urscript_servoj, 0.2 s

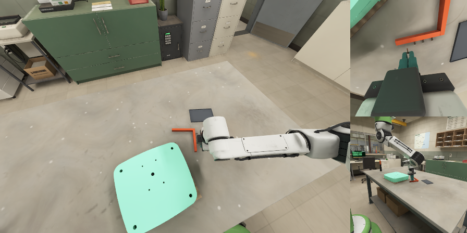R joints 72 64 -130 131 37 -84 3, 667 -37 809, 12 -7 -99, 93 -33 13, 6. Torso joints 479. Base. Head -20 56. Camera 509 171 1388, 52 -19 -83, -34 -94 0
servoj([1.2637, 1.1230, -2.2674, 2.2944, 0.6399, -1.4590, 0.0455])
rq_move(239)
set_torso([0.479])
set_base([0.000, 0.000, 0.0000])
set_head([-0.3465, 0.9788])

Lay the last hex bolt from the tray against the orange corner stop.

servoj([1.2622, 1.1211, -2.2685, 2.2911, 0.6379, -1.4575, 0.0452])
rq_move(255)
